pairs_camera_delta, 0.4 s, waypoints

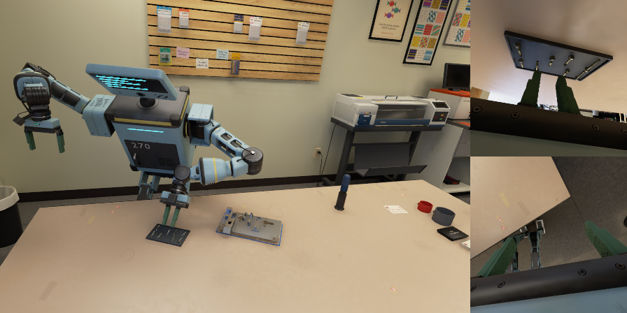R -753 -34 1094, -8 92 38, -99 -10 3, 110. L -267 269 1099, -21 93 -29, 97 16 -19, 25. Base. Camera 731, 7 -92 -38

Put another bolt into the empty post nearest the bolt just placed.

R: position x=+0 y=+0 z=+0 | L: position x=+0 y=+5 z=+6 rotation rx=-0.1 ry=-0.3 rz=-0.1 | base forward=+0 left=+0 turn_left=+0.0
